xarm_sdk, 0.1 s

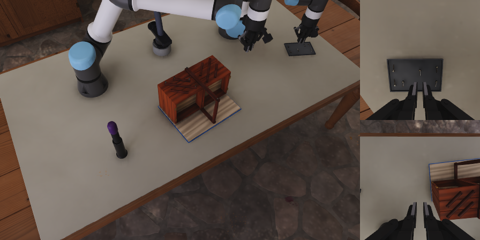R 436 194 286, 0 0 -100, 0 -100 0, 13. L 363 649 74, 0 0 -100, -42 -91 0, 10. Camera 1093 -509 1119, -48 27 -83, 49 87 0
right.set_servo_cartesian([435.8, 193.9, 286.1, 179.9, -0.1, 0.1])
right.set_gripper_position(129)
left.set_servo_cartesian([363.1, 649.2, 74.2, 179.8, 0.1, -24.8])
left.set_gripper_position(100)

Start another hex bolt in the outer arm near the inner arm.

left.set_servo_cartesian([364.5, 649.3, 55.4, 179.7, 0.1, -24.8])
